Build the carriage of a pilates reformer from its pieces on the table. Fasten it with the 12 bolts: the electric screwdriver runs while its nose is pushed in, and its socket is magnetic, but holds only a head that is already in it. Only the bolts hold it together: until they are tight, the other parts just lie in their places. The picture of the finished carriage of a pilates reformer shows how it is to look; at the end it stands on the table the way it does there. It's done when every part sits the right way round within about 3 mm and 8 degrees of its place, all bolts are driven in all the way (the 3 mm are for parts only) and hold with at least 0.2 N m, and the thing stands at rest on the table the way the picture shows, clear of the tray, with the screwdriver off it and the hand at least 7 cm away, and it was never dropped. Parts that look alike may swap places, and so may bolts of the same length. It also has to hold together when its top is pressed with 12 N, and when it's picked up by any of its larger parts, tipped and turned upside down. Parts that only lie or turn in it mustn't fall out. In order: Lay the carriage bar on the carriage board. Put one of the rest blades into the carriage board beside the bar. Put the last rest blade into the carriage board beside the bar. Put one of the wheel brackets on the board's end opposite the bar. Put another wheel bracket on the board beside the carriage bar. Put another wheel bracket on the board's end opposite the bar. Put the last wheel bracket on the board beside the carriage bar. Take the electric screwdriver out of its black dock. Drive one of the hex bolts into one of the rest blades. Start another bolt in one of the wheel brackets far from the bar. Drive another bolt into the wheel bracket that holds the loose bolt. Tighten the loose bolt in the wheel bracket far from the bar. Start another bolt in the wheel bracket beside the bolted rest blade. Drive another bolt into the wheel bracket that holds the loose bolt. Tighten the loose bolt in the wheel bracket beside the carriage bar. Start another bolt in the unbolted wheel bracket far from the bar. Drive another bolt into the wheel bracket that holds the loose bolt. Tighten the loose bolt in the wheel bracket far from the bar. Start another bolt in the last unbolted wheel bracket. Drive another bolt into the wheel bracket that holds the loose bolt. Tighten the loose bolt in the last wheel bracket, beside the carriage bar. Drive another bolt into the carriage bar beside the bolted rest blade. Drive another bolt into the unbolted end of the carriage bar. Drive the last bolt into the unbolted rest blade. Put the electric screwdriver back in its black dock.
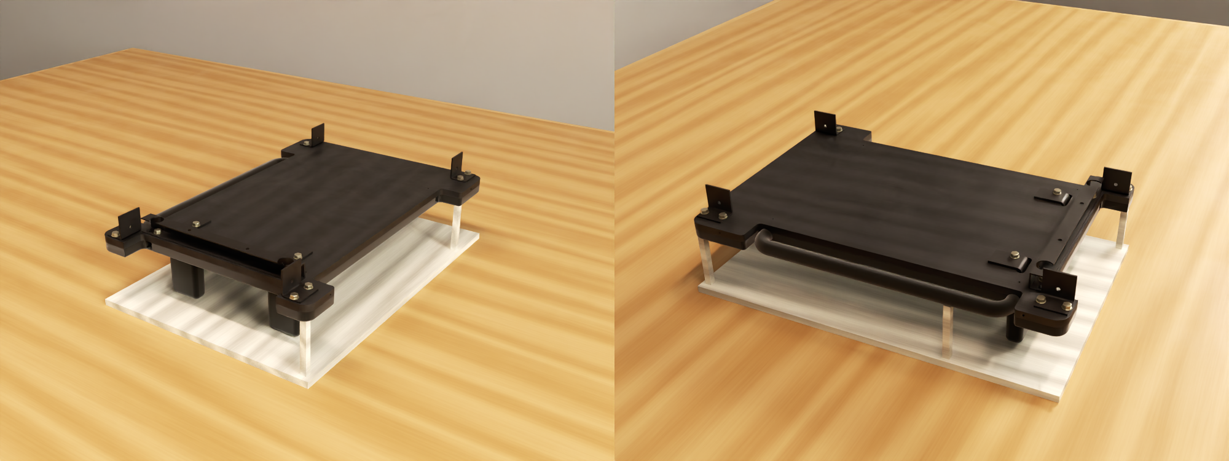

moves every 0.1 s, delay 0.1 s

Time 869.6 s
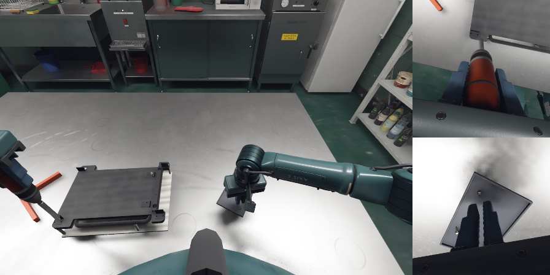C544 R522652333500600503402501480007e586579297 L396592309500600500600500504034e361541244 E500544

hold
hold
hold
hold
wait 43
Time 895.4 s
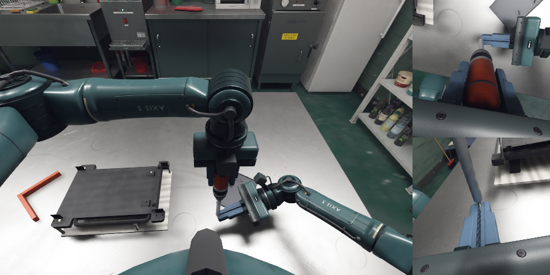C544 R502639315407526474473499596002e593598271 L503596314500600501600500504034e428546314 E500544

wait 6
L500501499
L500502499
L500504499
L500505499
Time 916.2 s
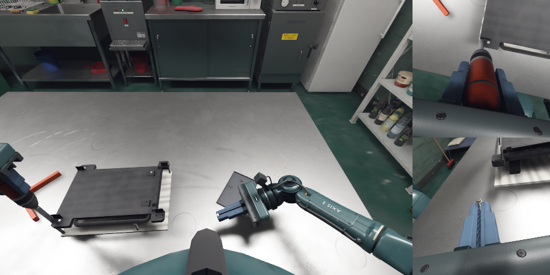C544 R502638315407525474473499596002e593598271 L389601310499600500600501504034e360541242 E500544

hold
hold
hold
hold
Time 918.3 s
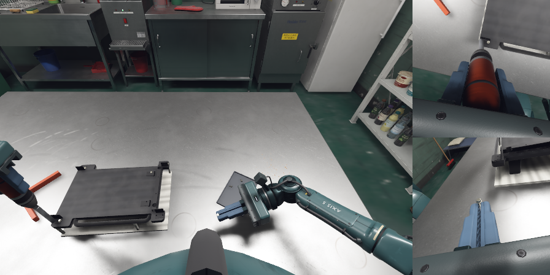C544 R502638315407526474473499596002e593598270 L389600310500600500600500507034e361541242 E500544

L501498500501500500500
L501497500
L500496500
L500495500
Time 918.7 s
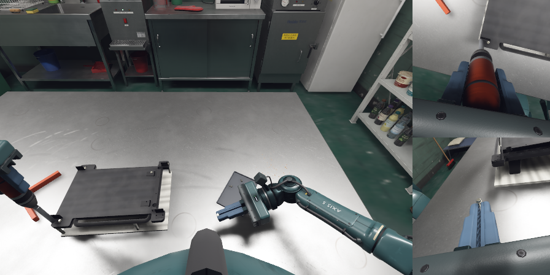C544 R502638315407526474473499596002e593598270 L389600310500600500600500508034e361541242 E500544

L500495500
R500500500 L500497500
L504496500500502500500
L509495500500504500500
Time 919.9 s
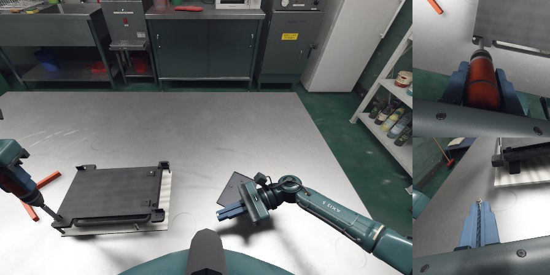C544 R502638315407525474473499596002e593598270 L393599310500600500600500504034e361541244 E500544

hold
hold
hold
hold
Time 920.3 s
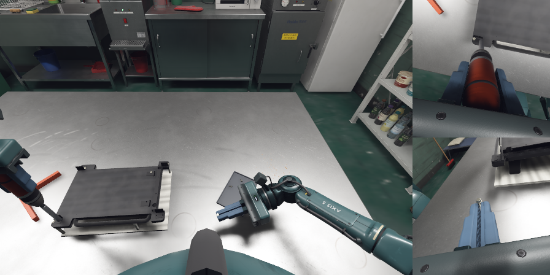C544 R502638315407525474473499596002e593598270 L393599310500600500600500504034e361541244 E500544

hold
L499500499
hold
hold
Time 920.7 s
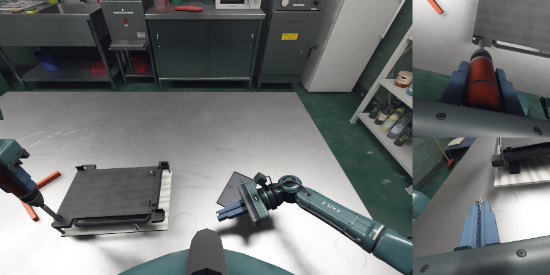C544 R502638315407525474473499596002e593598270 L393599310500600500600500504034e361541243 E500544

L500500500
hold
hold
hold
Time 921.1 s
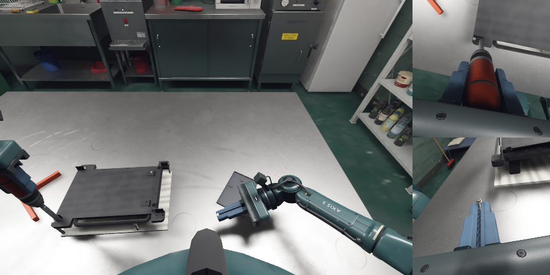C544 R502638315407525474473499596002e593598270 L393599310500600500600500504034e361541243 E500544

L500499501
hold
hold
hold
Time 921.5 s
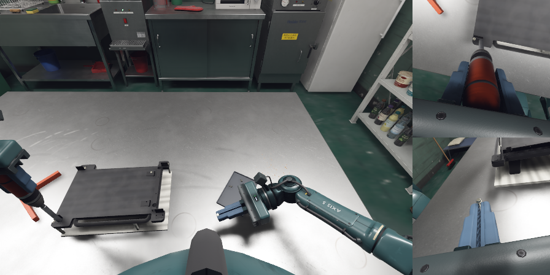C544 R502638315407525474473499596002e593598270 L393599310500600500600500504034e361541244 E500544

hold
hold
hold
hold
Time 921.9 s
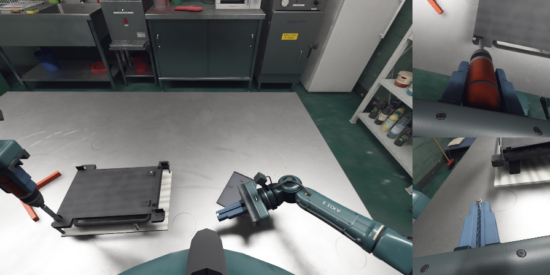C544 R502638315407525474473499596002e593598270 L393599310500600500600500504034e361541244 E500544

hold
hold
L501499500
hold
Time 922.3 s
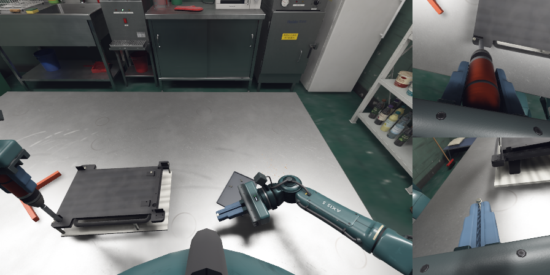C544 R502638315407525474473499596002e593598270 L393599310500600500600500504034e361542244 E500544

hold
hold
hold
hold
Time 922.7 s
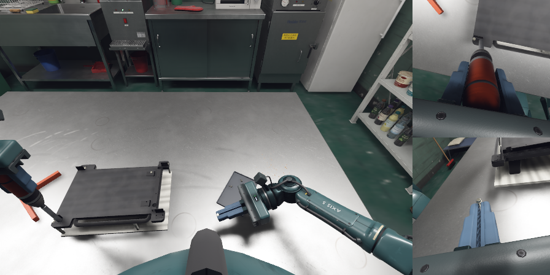C544 R502638315407525474473499596002e593598270 L393599310500600500600500504034e361542244 E500544

hold
hold
L500500500
hold
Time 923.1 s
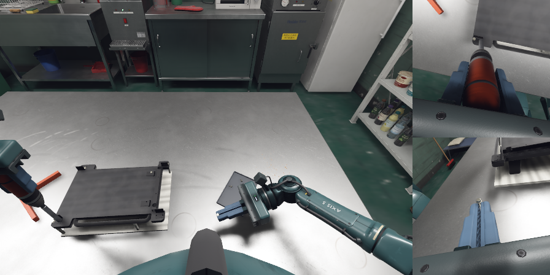C544 R502638315407525474473499596002e593598270 L393599310500600500600500504034e361542244 E500544

hold
L500501500
hold
hold
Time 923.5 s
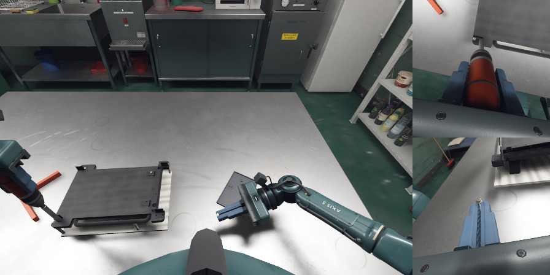C544 R502638315407525474473499596002e593598270 L393599310500600500600500504034e361542244 E500544

hold
hold
hold
hold
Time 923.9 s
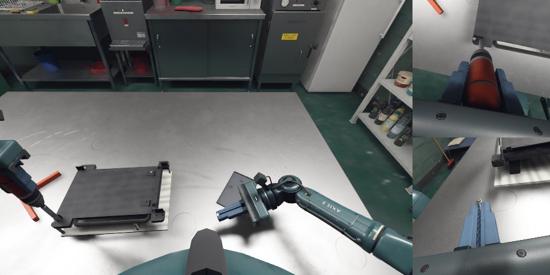C544 R502638315407525474473499596002e593598270 L393599310500600500600500504034e361542244 E500544

hold
hold
L501502499
L501503499
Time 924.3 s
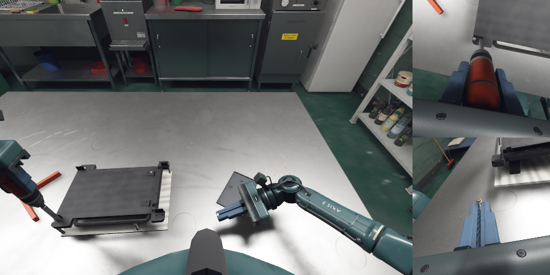C544 R502638315407525474473499596002e593598270 L393599310500600500600500504034e361541244 E500544

L500504499
L500504499
L501505499
hold
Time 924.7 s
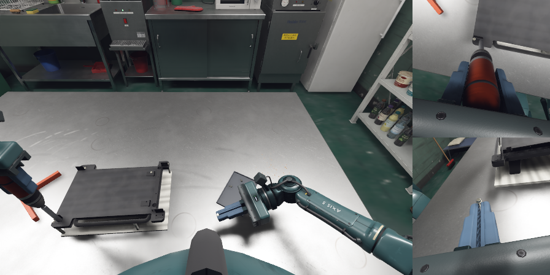C544 R502638315407525474473499596002e593598271 L393600310500600501600500504034e361541243 E500544

hold
L500504499
hold
hold
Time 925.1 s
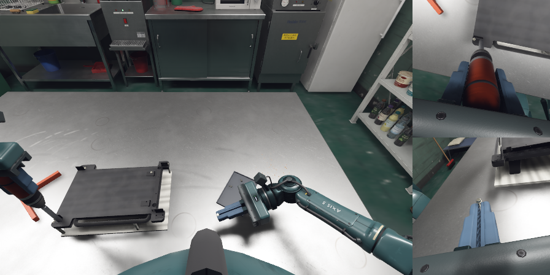C544 R502638315407525474473499596002e593598271 L393600310499600501600500504034e360541243 E500544

hold
L500504500
hold
hold
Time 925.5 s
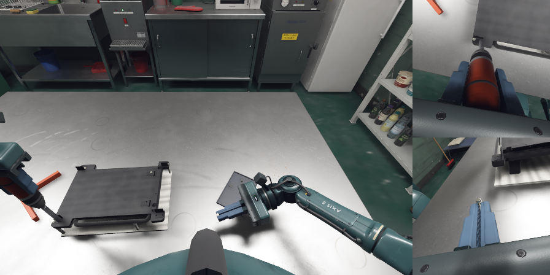C544 R502638315407525474473499596002e593598271 L393600310500600501600500505034e360542244 E500544

L500504499
hold
L500504499
hold
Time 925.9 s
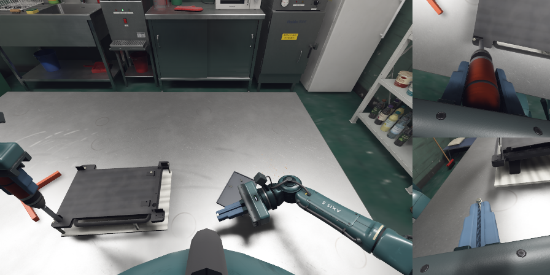C544 R502638315407525474473499596002e593598271 L393600310500600501600500504034e360541243 E500544

hold
hold
hold
hold
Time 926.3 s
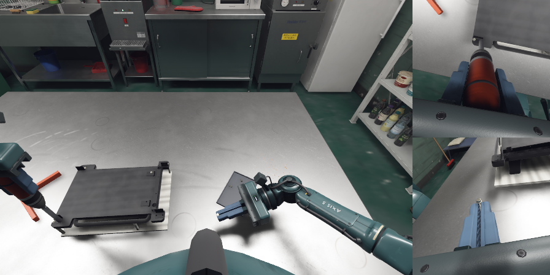C544 R502638315407525474473499596002e593598271 L393601310500600501600500504034e360541243 E500544

hold
hold
hold
hold
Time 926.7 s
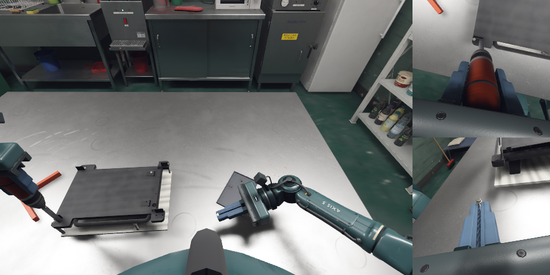C544 R502638315407525474473499596002e593598271 L393601310500600501600500505034e360541243 E500544

hold
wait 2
L500501500
L500498500
L500498500
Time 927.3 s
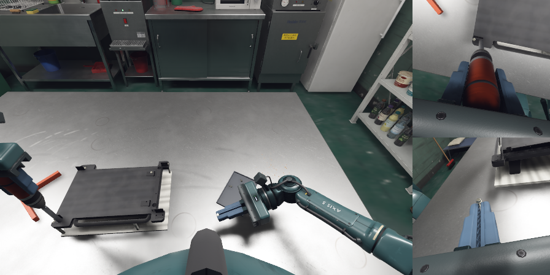C544 R502638315407525474473499596002e593598271 L393600310500600501600500505034e361541243 E500544

hold
hold
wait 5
L500500500
L500500500500498500500
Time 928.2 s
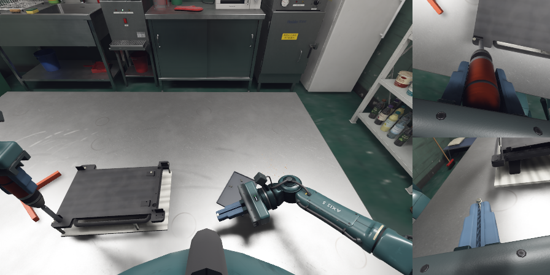C544 R502638315407525474473499596002e593598270 L393600310500600501600500504034e361541243 E500544

L500499501500496500500
hold
L500498501
L500497500
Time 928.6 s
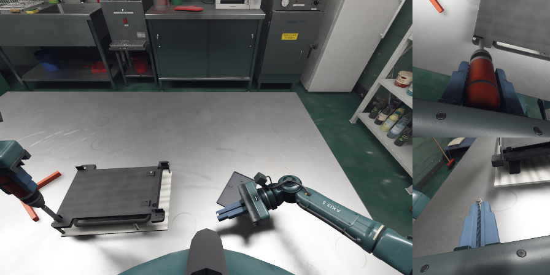C544 R502638315407526474473499596002e593598270 L393600310500600500600500508034e361542244 E500544

hold
L500495500
hold
L500495500
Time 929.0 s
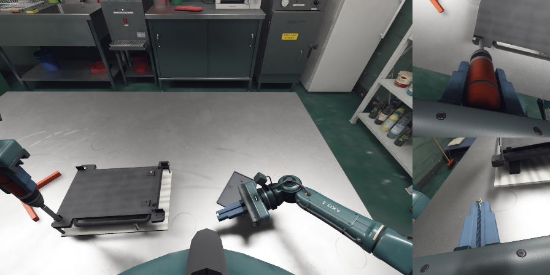C544 R502638315407525474473499596002e593598270 L393599310500600501600500508034e361541243 E500544

L500493500
L500485500500501500500
L503477500500502500500
L510473500500503500500
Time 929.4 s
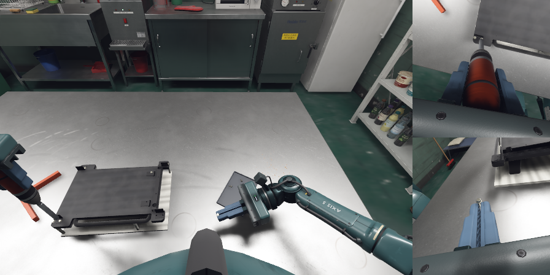C544 R502638315407526474473499596002e593598270 L393593310500600501600500507034e361541244 E500544

L521476501500503500500
L536487502e503500523
L546497502
L552501502e508503537
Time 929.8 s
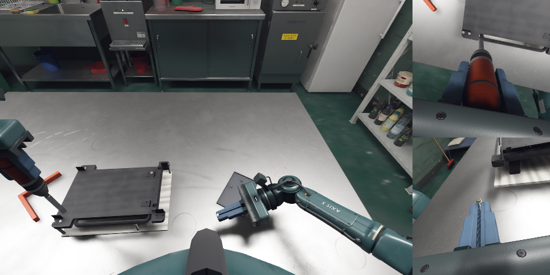C544 R502639315407525474473499596002e593599270 L407588311500600501600500504034e362543253 E500544

Re502504500 L554501502
L553499501e515503544
L553499500
L553499501
